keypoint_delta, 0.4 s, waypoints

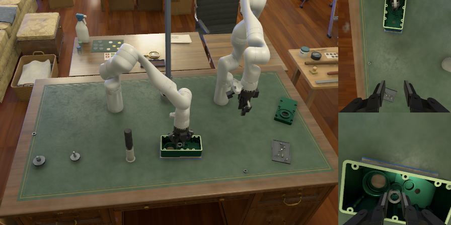R 89 1272 1041, 0 100 -1, 97 0 22, 27. L 380 1057 1082, 0 100 0, -13 0 99, 39. Camera 1349, 2 71 70, 100 -2 0

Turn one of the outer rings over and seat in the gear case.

R500510501505500502496500500 L500500501500500499500500499
